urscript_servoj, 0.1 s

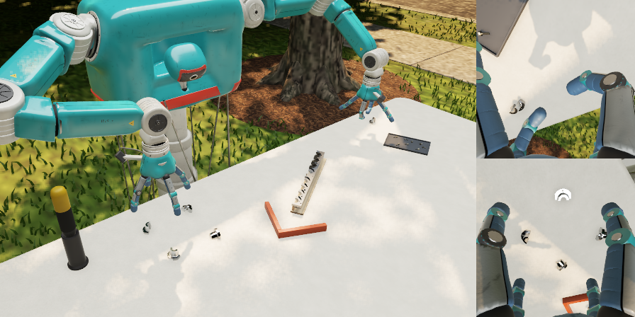R joints 63 61 -79 128 72 -79 -8, 331 -221 128, 0 0 -100, 0 100 0, 126, tips 0 -73 123, 72 0 123, 0 72 123, -72 0 123. L joints 7 95 -44 88 -82 53 -78, 286 644 68, 0 0 -100, 30 -95 0, 37, tips 0 25 111, 96 0 109, 0 -25 111, -94 0 110. Torso joints 486. Base. Camera 1071 -571 734, -67 53 -53, 62 79 0
servoj([1.1051, 1.0572, -1.3745, 2.2370, 1.2563, -1.3727, -0.1425]) # right
rq_move(0) # right
set_thumb([0.000, -0.073, 0.123]) # right
set_index([0.072, 0.000, 0.123]) # right
set_middle([0.000, 0.072, 0.123]) # right
set_ring([-0.072, 0.000, 0.123]) # right
servoj([0.1204, 1.6563, -0.7607, 1.5299, -1.4280, 0.9173, -1.3579]) # left
rq_move(180) # left
set_thumb([0.000, 0.025, 0.111]) # left
set_index([0.096, 0.000, 0.109]) # left
set_middle([0.000, -0.025, 0.111]) # left
set_ring([-0.094, 0.000, 0.110]) # left
set_torso([0.486])
set_base([0.000, 0.000, 0.0000])

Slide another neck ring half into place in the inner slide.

servoj([1.1047, 1.0573, -1.3742, 2.2372, 1.2555, -1.3727, -0.1396]) # right
servoj([0.0989, 1.6318, -0.7444, 1.3492, -1.3241, 0.9431, -1.5999]) # left
rq_move(181) # left
set_thumb([0.000, 0.026, 0.111]) # left
set_ring([-0.097, 0.000, 0.107]) # left
